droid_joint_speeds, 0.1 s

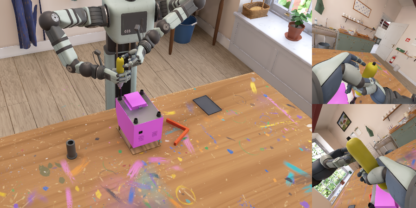R joints 126 53 12 111 -53 -6 4, 514 -151 331, 2 100 2, 100 -2 1, 0, tips 12 48 96, 17 36 102, 4 32 100, -10 37 101. L joints 124 11 62 102 6 23 28, 514 -184 391, -2 -94 -34, -100 2 0, 28, tips 12 -12 104, 12 -68 105, 6 -37 55, -8 -35 49. Torso joints 730. Base. Camera 1753 -579 1218, -71 32 -63, 37 93 7

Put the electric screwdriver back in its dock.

[0.00, 0.00, 0.00, 0.00, 0.00, 0.00, 0.00, 1.00, 0.000, 0.000, 0.000, 0.000, 0.000, 0.000, 0.000, 0.000, 0.000, 0.000, 0.000, 0.000, 0.17, 0.45, -0.09, 0.30, -0.07, -0.17, -0.11, 0.54, 0.000, 0.000, 0.000, 0.000, 0.000, 0.000, 0.000, 0.004, 0.016, 0.000, 0.007, 0.019, 0.000, 0.000, 0.000, 0.00]
